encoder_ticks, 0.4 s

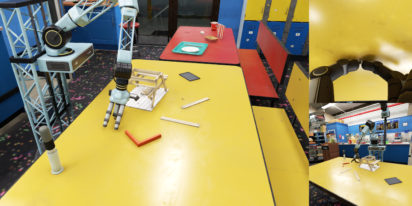R joints -8 53 -41 126 58 30 16, 462 -238 5, -17 -5 -99, -5 -100 6, 4, tips 0 -15 158, 30 124 157, 0 12 160, -30 124 157. Torso joints 509. Base. Camera 826 -1326 729, -12 86 -49, 99 14 -1
1954,2652,1587,3484,2705,2392,2234,4,0,-15,158,30,124,157,0,12,160,-30,124,157,509,0,0,2048

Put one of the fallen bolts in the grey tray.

1955,2651,1587,3485,2705,2392,2233,0,0,-10,158,30,125,157,0,7,160,-30,124,157,509,0,0,2048
